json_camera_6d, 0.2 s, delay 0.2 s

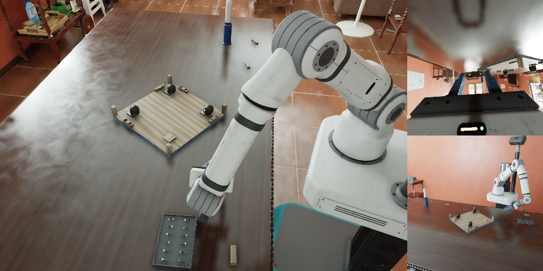R 36 95 923, 14 -18 97, -99 -11 12, 46. Base. Camera 776, 0 -73 -68
{"arm": {"position": [0.036, 0.095, 0.923], "rotation": [-0.089, 0.977, 0.192, -0.986, -0.114, 0.119], "gripper": 0.046}, "base": [0.000, 0.000, 0.000]}

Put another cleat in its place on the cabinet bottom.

{"arm": {"position": [0.034, 0.029, 0.955], "rotation": [-0.192, 0.980, -0.048, -0.965, -0.180, 0.189], "gripper": 0.039}, "base": [0.000, 0.000, 0.000]}
